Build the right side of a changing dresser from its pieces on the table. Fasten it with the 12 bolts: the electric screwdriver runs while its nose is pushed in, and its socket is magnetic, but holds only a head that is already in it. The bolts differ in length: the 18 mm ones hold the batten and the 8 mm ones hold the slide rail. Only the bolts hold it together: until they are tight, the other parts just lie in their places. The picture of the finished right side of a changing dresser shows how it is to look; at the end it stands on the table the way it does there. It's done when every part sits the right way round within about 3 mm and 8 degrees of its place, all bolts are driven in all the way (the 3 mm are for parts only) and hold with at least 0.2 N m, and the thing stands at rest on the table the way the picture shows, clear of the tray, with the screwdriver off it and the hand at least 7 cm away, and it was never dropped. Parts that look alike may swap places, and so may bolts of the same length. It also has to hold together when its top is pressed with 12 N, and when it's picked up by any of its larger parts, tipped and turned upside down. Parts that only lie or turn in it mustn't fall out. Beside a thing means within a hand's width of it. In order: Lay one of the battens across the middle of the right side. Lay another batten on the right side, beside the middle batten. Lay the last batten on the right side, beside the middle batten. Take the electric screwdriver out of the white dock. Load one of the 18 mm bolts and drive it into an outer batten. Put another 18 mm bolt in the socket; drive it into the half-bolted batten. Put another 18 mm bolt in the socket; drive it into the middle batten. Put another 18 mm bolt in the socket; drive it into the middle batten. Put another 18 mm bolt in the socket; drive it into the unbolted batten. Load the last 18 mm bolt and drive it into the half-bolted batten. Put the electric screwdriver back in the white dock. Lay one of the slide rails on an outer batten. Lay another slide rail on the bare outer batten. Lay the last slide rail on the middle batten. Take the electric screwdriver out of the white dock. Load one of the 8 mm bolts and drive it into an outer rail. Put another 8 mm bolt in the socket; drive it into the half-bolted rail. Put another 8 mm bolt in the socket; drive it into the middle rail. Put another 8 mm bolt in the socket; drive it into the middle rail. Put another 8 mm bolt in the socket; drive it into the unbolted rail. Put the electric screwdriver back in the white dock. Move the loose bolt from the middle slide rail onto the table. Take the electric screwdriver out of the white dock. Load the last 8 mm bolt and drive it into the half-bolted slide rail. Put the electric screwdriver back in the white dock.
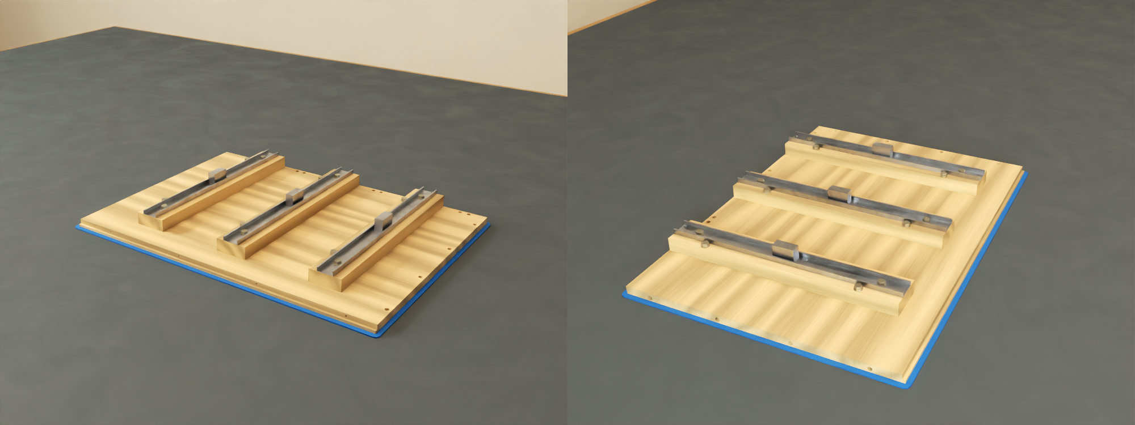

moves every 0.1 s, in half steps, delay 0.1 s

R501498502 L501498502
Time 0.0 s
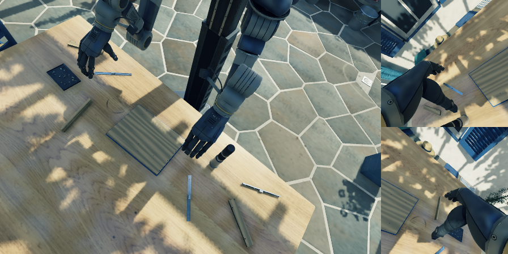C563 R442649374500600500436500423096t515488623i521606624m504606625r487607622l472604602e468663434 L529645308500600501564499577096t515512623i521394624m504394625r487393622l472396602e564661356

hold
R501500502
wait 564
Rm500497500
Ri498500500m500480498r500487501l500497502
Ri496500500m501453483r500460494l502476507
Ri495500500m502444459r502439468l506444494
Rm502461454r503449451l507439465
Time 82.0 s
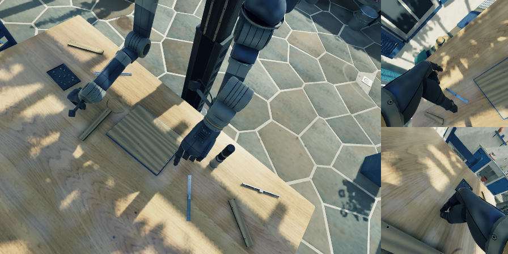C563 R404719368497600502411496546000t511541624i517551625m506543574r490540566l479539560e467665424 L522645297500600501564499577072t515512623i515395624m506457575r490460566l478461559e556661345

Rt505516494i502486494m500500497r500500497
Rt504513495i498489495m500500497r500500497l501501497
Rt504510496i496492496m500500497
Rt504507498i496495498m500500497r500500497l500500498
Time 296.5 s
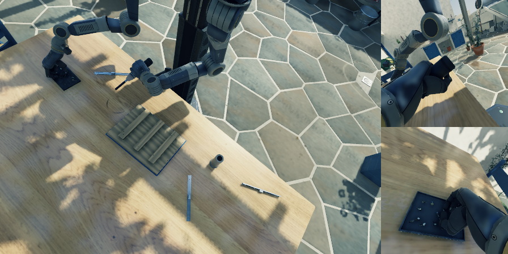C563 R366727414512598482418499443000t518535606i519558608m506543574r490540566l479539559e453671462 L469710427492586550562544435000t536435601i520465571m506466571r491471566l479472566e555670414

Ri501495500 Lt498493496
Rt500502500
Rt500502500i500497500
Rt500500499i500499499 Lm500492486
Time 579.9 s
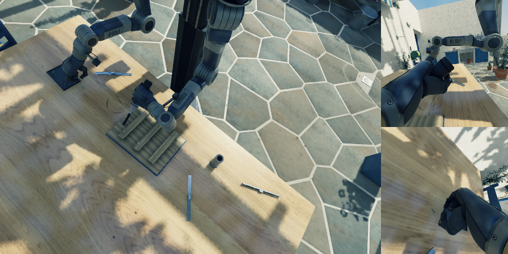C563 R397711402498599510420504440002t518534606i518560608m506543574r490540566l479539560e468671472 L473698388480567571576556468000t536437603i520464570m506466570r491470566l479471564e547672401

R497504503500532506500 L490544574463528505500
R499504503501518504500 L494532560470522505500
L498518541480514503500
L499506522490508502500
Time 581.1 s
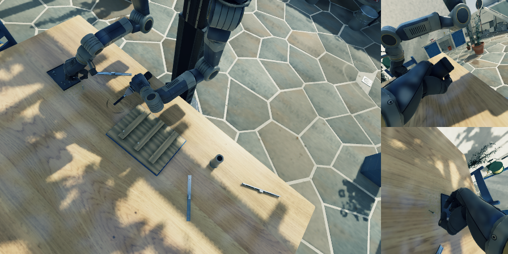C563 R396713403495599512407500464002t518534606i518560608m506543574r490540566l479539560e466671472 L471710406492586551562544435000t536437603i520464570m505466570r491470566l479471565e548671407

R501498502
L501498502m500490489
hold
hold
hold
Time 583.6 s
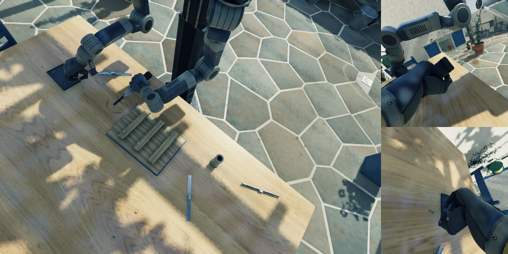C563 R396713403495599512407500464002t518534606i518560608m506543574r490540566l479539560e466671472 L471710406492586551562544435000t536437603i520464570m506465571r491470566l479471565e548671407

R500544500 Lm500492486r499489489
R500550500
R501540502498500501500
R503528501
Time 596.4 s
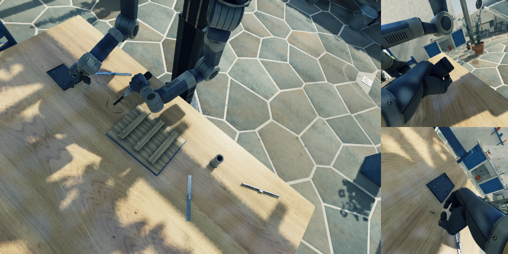C563 R402713401506599511412500548002t518534606i518559608m506543574r490540566l479539560e451670456 L471710406492586551562544435000t536437603i520464570m506466570r491470566l479471565e548671407

R502500499499480496500
R503500501496464495500
R501498502494452494500
R501498502493444492500 Lm499490489
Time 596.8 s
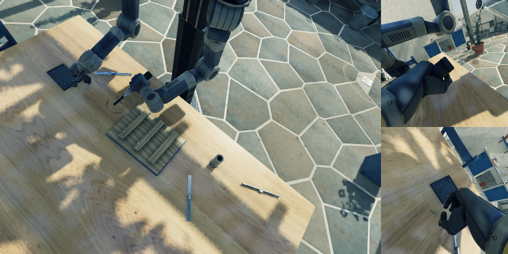C563 R402713401507599511406503533002t518534606i518559608m506543574r490540566l479539560e454671460 L471710406492586551562544435000t536437603i520464570m506466570r491470566l479471565e548671407

R500498500495438491500
R500498500495436491500
R501498502493436492500
R501500502493438492500
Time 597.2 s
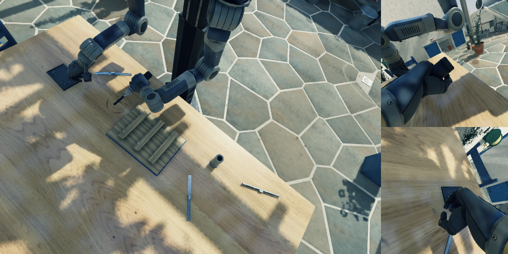C563 R401713401509599510401510487002t518534606i518559608m506543574r490540566l479539560e461672468 L471710406492586551562544435000t536437603i520464570m505466570r491470566l479471565e548671407

R501500502493438492500
R500498500495438491500
R500498500495436491500
R500500500493436492500
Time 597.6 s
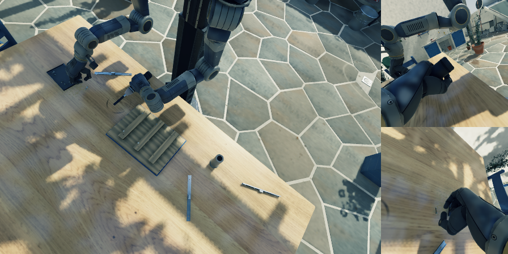C563 R401713401511599510419515443002t518534606i518559608m506543574r490540566l479539560e466672471 L471710406492586551562544435000t536437603i520464570m505466570r491470566l479471565e548671407

R500500500493436492500
R500498500495436491500 Li501492486
R500498500495436491500 Lm500490489
R500498500494438489500
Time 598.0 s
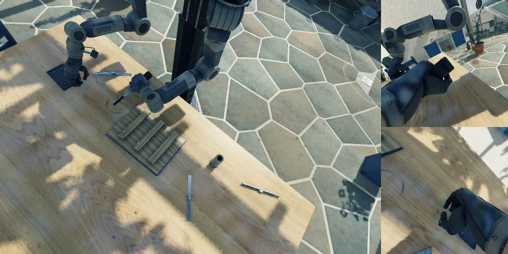C563 R401713401512599512457516411002t518534606i518559608m506543574r490540566l479539560e462672468 L471710406492586551562544435000t536437603i520464570m505466570r491470566l479471565e548671407

R501500502494438489500e445494484
R503500501495436491500 Lm500491488
R501498502495438491500
R502498499493438492500
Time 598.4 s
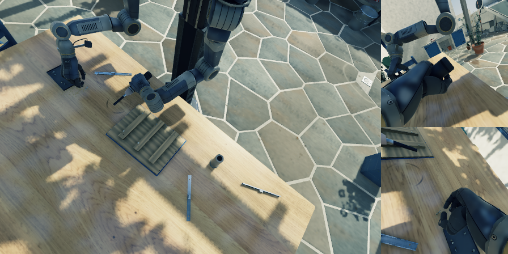C563 R401713401513598514505513401002t518534606i518559608m506543574r490540566l479539560e451670464 L471710406492586551562544435000t536437603i520464570m505465571r491470566l479471565e548671407

R502498499493436492500 Lm500491487
R502500499495436491500
R499500498495440491500 Lr498489489
R500498500495444491500
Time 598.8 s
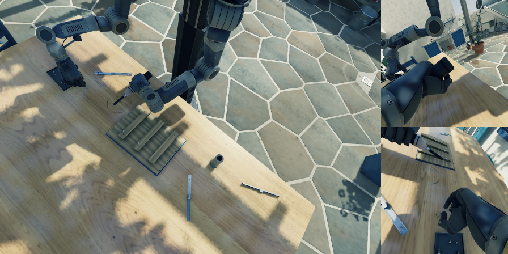C563 R401713400513598516551507414002t518534606i518559608m506543574r490540566l479539560e438667459 L471710406492586551562544435000t536437603i520464570m505465571r491470566l479471565e548671407

R500496500495450491500 Lm500492487
R502498499498466494500
R502498499499480498500
hold
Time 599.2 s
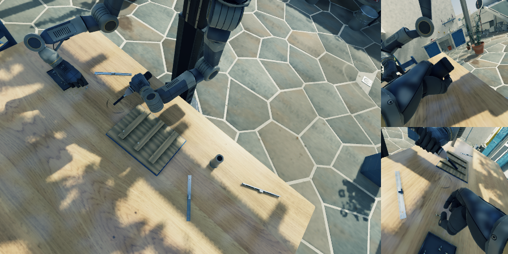C563 R401713400513598517579500438002t518534606i518559608m506543574r490540566l479539560e428661453 L471710406492586551562544435000t536437603i520464570m505465571r491470566l479471565e548671407

Lm500492486r499489489
hold
R503500501
Li502491486
hold
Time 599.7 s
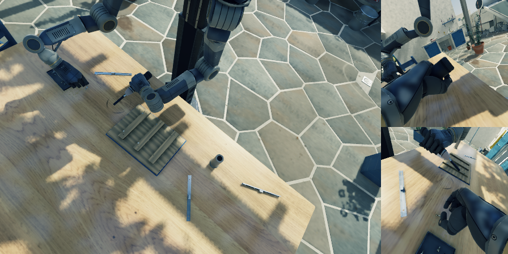C563 R401713400512598518581500441002t518534606i518559608m506543574r490540566l479539560e427661453 L471710406492586551562544435000t536437603i520464570m505466571r491470566l479471565e548671407

hold
hold
hold
hold
hold
hold
Li501491487l499489481
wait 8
Lr499488490
Lm501492486
hold
hold
Ll500488482
Lm500491487
hold
Lr499489489
hold
Lm499491487
hold
Lm499491488
hold
hold
hold
Lr498489489
hold
R503502501 Ll499488482
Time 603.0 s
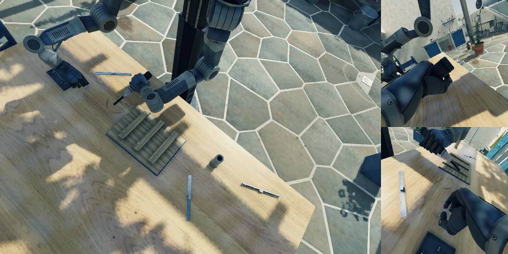C563 R401713400512598518581500441002t518534606i518559608m506543574r490540566l479539560e427661453 L471710406492586551562544435000t536437603i520464570m505466570r491470566l479471564e548671407

R503518501 Lm500490489
R503534501
R503546501
R503548501498498501500 Lr499489489
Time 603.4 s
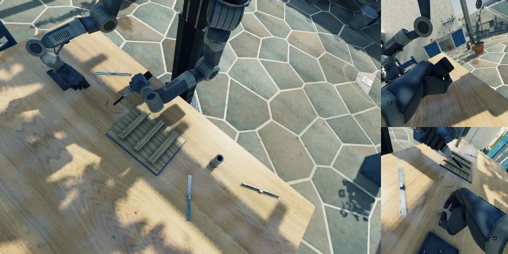C563 R401718400513598518581500441002t518534606i518559608m506543574r490540566l479539560e427661453 L471710406492586551562544435000t536437603i520464570m505466570r491470566l479471565e548671407

R502538499
R500526500
R501516502
R503512501
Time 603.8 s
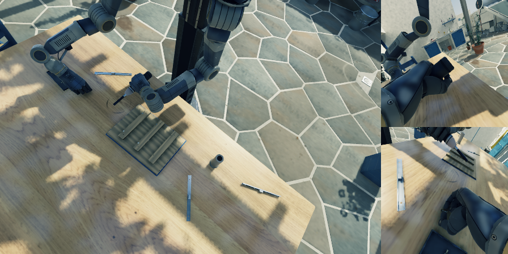C563 R401727400512598517581500442002t518534606i518559608m506543574r490540566l479539560e426660451 L471710406492586551562544435000t536437603i520464570m505466570r491470566l479471565e548671407

R502508499
R503508501 Li501492486
Ll499489482
hold
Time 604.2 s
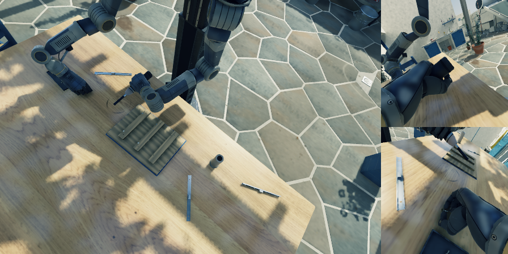C563 R401728400512598517581500442002t518534606i518559607m506543574r490540566l479539560e426660451 L471710406492586551562544435000t536437603i520464570m505466570r491470566l479471565e548671407

hold
R503506501t499501501
Ri500499501
Rt499504501i500496501
hold
Ri500496501
Rt500502500i501496500
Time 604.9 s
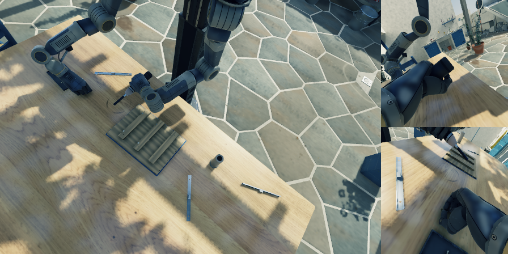C563 R401727400512598517581500442000t518538606i519556608m506543574r490540566l479539560e426660451 L471710406492586551562544435000t536437603i520464570m505466570r491470566l478471564e548671407

Ri501496500
Rt500497500i500499500
Rt500500499i500498499m500500499r500500499l500500499
Rt500502499i500498499m500500497r500500497l500500497
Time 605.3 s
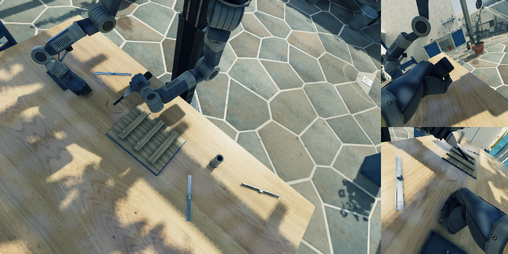C563 R401728400512598517581500442000t518538605i519553607m506543574r490540566l479539560e426660451 L471710406492586551562544435000t536437603i520464570m505466570r491470566l478471564e548671407

R501502504i500497499
R501498504m500500497r500500497l501500497 Lm500490489
R501490504t500503499i501496499m500500497r500500497l501501498
R503484503t500504499i501495498m500500497l501501498
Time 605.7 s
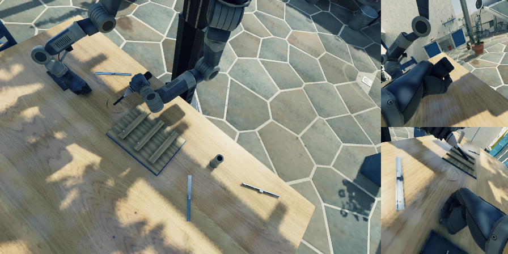C563 R401727400512598517581500442000t518539605i519552607m507544571r490540562l479539556e426660451 L471710406492586551562544435000t536437603i520464570m506466570r491470566l478471564e548671407

R503480501t500506498i501494497m500500497r500500497l500500498
R503482501t500507497m500500497l500500498
R503488501i502493496m500500497r500501497l500500498 Ll500488482
Rt501507496m500500497l500501498
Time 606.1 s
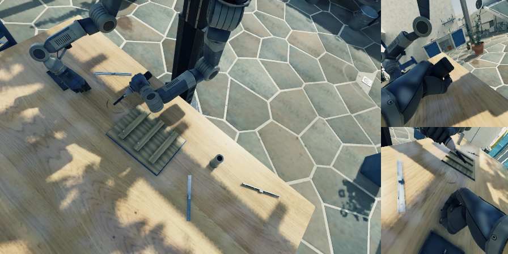C563 R401724400512598517581500442000t518539606i519552608m507544567r490540559l479540554e427660452 L471710406492586551562544435000t536437603i520464570m506465571r491470566l478471564e548671407

Rm500500497r500501498
Rm500501498r500501498l500501499
Rt502504498i496498498l500501499 Lm500491487
Rt502503498m500500501r500501501l500500501
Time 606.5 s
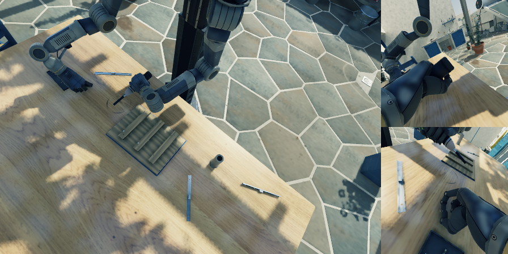C563 R401724400512598517581500442000t517539606i524550607m507544564r490542557l478541552e427660452 L471710406492586551562544435000t536437603i520464570m506465571r491470566l479471565e548671407

Rm500500503r500500502
Rr500500503l501499502
R504496501t502505498m500500502 L503494503m500492487
R510486498500502500500 L503486509
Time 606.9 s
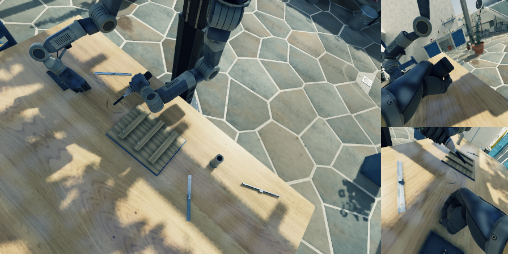C563 R401724400512598517581500442000t518539606i520551608m507544566r490542559l478540553e427660452 L471710406492586551562544435000t536437603i520464570m506465571r491470566l479471565e548671407

R519474493501504497500t501506497i500495497r500500499 L501480521e496498525
R536462487503506497500i501494497m500500499l500501499 L503480544
R554458478503508497500t501507496i501494496m500500498r500501498 L503494561m500492486
R572464470505510496500t501508496i501493496r500501498l500501499 L504524569l499489482
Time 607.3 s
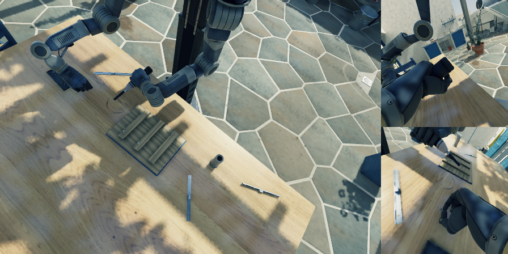C563 R407717397514597518579500439000t518539606i519551608m507544566r490542559l479541553e430662453 L471707413492586551562544435000t536437603i520464570m506465571r491470566l479471565e548670414

R582480462504510494500m500501498l500501499 L503550563
R586496461504510494500m500501498r500501498l500501499 L503564544
R584512461504512494500 L500564523
R578530463504512494500l500500499 L497554510
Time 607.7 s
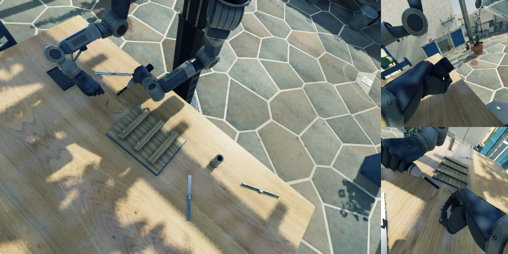C563 R425714389519596520574499433000t518539606i519552608m507545563r490543557l478542552e438666453 L471719425493586551562544435000t536437603i520464570m506466570r491470566l478471564e549668422

R566542470504510494500 L498542501
R546546481 L496528495m499491488
R528544490499504498500 L495518498
R513532495 L497510499
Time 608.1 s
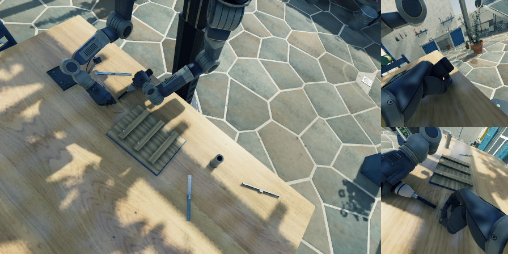C563 R437724383524595522570499429000t518539606i519552608m507545563r490543556l478542551e443668453 L470728425493586551562544435000t536437603i520464570m505466570r491470566l478471564e549670417

R504518501 L500506500
R501510502 L502502499500500500500
Lm500490488
hold
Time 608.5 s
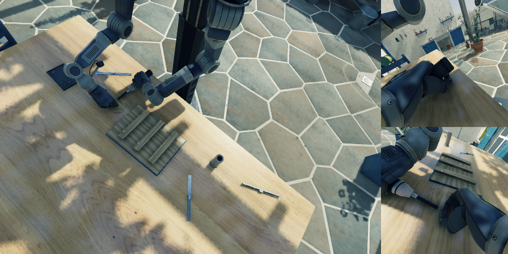C563 R438727383524595521569498428000t518539606i519552608m507545563r490543556l478542551e444668452 L470729425491586549562544434000t536436602i520464570m505466570r491470566l478471564e549670416

Lt498498499m500490489
Lr499489489
Lt497498499
L500500500t497497500
hold
hold
Ll500488482
Lt496497498
hold
hold
Lt496497498i502492486
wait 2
Lt497496499
hold
L499498498l499489482
L497498499
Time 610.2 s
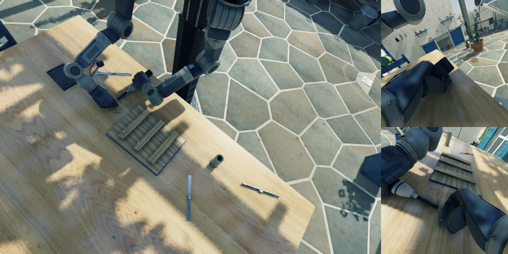C563 R438727383524595521569498428000t519539606i519552608m507545563r490543556l478542551e444668452 L470729424491587549562544434000t535435602i520464570m505466570r491470566l479471564e549670416

L497498497
L497496497
L497496497t499498499
L496498495t499499499m500490489
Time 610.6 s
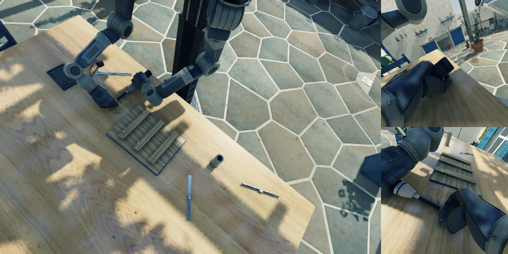C563 R438727383524595521569498428000t519539606i519552608m507545563r490543556l478542551e444668452 L469729424492586550562544435000t535436603i520464570m505466570r491470566l479471564e549670414

Rt500507496 L496498495t500499499
L496498495
L494498494
L493498492
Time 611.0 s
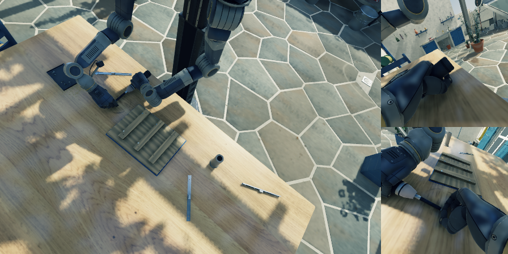C563 R438727383524595521569498428000t518539606i519552608m507545563r490543556l478542551e444668452 L468729423492586550562544435000t536437603i520464570m506466570r491470566l479471564e549671411

L493498492
L495498491
L495498491t498498499
R504504505 L497496491t498497499
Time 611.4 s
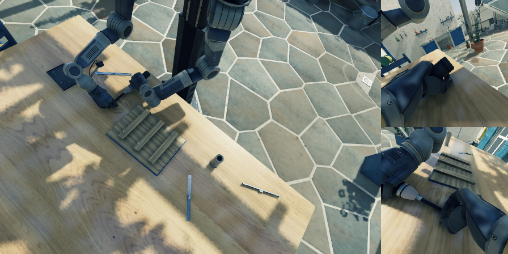C563 R438727383524595520569498428000t517539606i519552608m507545563r490543556l478542551e444668452 L467729422492586550562544435000t536437603i520464570m506466570r491470566l479471564e549671408

L497496491t497497499i501492486
Lt498497499
R506502506 L497496492t499498499
hold
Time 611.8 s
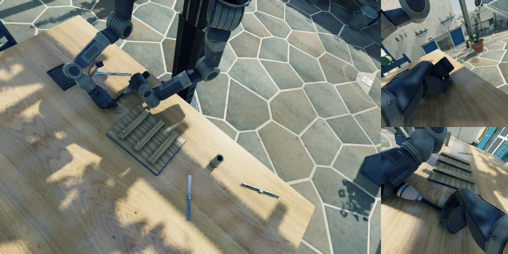C563 R437727382524595520569498428000t517539606i519552608m507545563r490543556l478542551e443667452 L466729421492586550561544434000t535436603i520464570m506466570r491470566l479471564e549671407

R507500508i502493495 L499494492
hold
R507500508 Lm499490489
R507498508 L500496494
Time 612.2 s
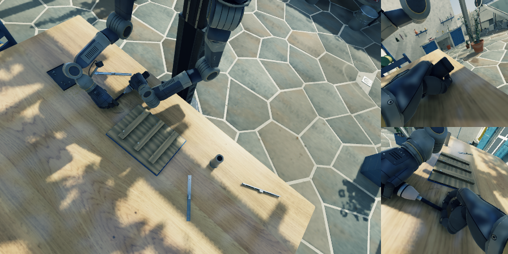C563 R437727382524595520569498428000t518539606i523551608m507545563r490543556l478542551e443668452 L466728421492586550561544434000t536437603i520464570m506466570r491470566l479471564e549671407

Rt501505498i496496497 L502496495
Rt502503499i496497498m500499502r500499501l501499501 L503498497
Rm500499503r500499503l501499502 L504498499
R505502507t502502499i501498499m500500502r500499501 L504496501
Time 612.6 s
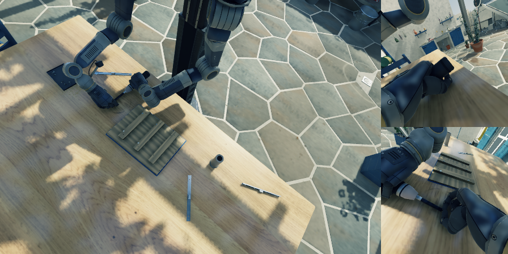C563 R437727383524595521569498428000t517540606i520551607m507545563r490543556l478542551e444668452 L467728422492587549561544434000t536437603i520464570m505465571r491470566l479471564e549671408

Rt499501499i502499499m500501499r500501499l500501499
R501500504t499499500i502500500m500500498r500501498l500500499 Lr498489489
Rt498497500i501502500m500500498l500500499 Lm500491487
Rt499496500i500503499l500500499
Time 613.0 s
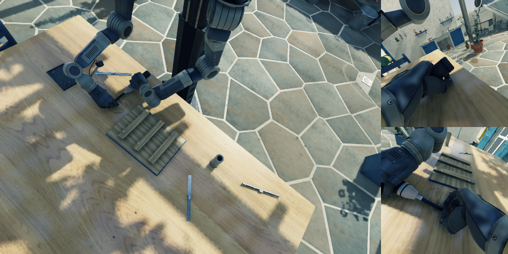C563 R438727383524595521569498428000t517539605i521552607m507545564r490543557l478542551e444668452 L467728422492586550561544434000t536437603i520464570m505465571r491470566l478471564e549671409

Ri501504500
Rt500499500i501506500m500500502r500499501l500500501
Ri501505500
Ri501505500m500500501r500500501 Lr499489489
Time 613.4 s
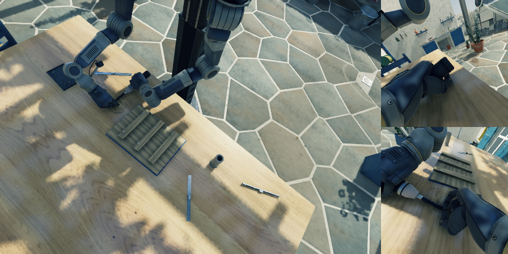C563 R437727383524595521569498428000t516536605i522555607m507545564r491543556l478541551e444668452 L467728422492586550562544435000t536437603i520464570m505465571r491470566l479471564e549671410

Ri501503501 Li501491486m500492487
Ri500502501m500500501r500500501
R505496502i499501501l500500501 Lm500492486
R503488501i499499500r500499501 L503496503
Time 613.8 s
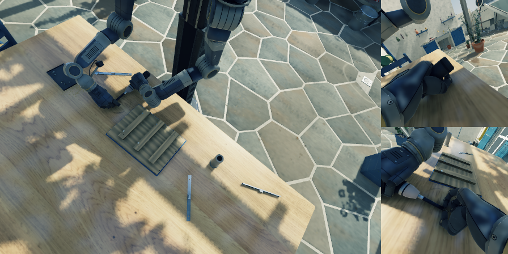C563 R438727383524595521569498428001t516536605i523560607m507545565r491543558l478541552e444668453 L467728422492586550562544435000t536437603i520464570m505465571r491470566l478471564e549671409

R501476502t501499500i499499500m500499503r500499502l501499502 L508494510
R501464502t501499501i498499501m500499505r500498503l501498503 L512488515e495494540
R501458502m500500506r500497504l500499502 L517478517
R501462502i498500500m499500505l500500502 L518470519
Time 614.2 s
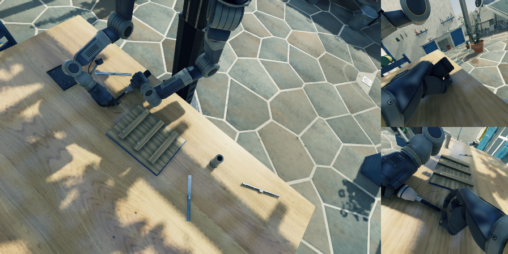C563 R438722383524595521569498428001t517536606i521560608m507544568r491541560l479540554e444668453 L469727423492586550562544435000t536437603i520464570m505466570r491470566l478471564e548670414

R501478502r499500502l500500502 L517468517
Ri499500500m500500502r500500502 L515472512
Ri499500500r500500502l500500502 L508484505m500491488
Rr500500502
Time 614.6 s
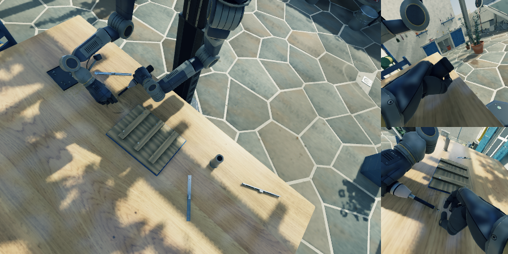C563 R438717383524595521569498428001t517535606i519559608m506544573r490539563l478540557e444668454 L472721426491586550562544435000t536437603i520464570m505466570r491470566l478471564e548668424

Rr500501502l501499502
hold
Lm500490488l500488481
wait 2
Lm500490489
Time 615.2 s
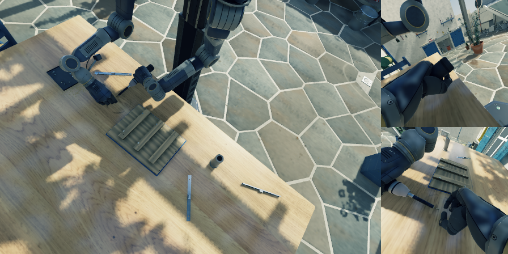C563 R438717383524595521569498428002t517535606i518559608m507544574r490540566l479539559e444668453 L472721427492586550562544435000t536437603i520464570m506466570r491470566l479471564e548668424

hold
hold
hold
hold
hold
Ll499488482
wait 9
Lm499490489
hold
hold
hold
hold
hold
